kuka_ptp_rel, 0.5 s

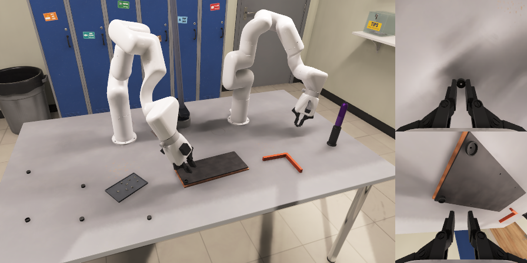R joints 85 16 -62 137 69 37 -67, 474 -102 88, 12 45 -89, -60 74 29, 24. L joints -11 3 -50 144 25 52 -115, 262 594 67, 14 -35 -93, -59 -78 21, 16. Camera 1318 -363 816, -80 28 -54, 32 95 2

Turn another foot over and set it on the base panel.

R: PTP_REL {A1 -10.99, A2 -2.66, A3 3.38, A4 1.73, A5 14.16, A6 16.80, A7 -15.78}
L: PTP_REL {A1 4.62, A2 -5.65, A3 5.42, A4 3.80, A5 3.78, A6 10.01, A7 9.88}
L: GRIP(9.6)
